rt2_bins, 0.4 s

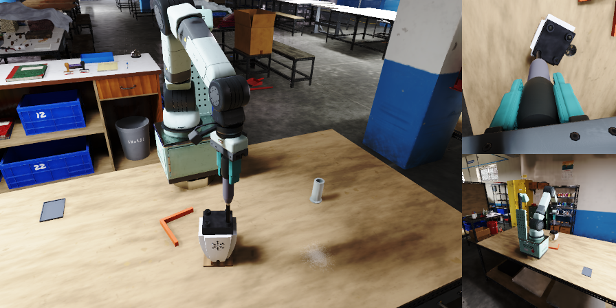R 487 -26 334, 0 0 -100, -97 -26 0, 37. Camera 1102 -277 797, -79 33 -52, 38 93 1

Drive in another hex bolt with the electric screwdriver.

0 128 128 127 128 128 128 254
